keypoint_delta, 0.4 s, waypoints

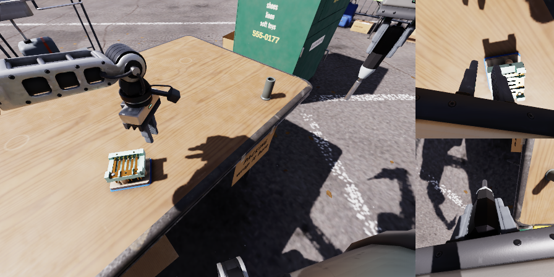R 455 199 481, 0 100 0, -84 1 55, 33. L -161 377 341, 0 100 -1, -21 -1 -98, 23. Base. Head -15 49. Camera 499, 0 76 66, 100 0 0

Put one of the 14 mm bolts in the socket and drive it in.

R518499484471500521528499485 L514499505499500500502501499 B500500608
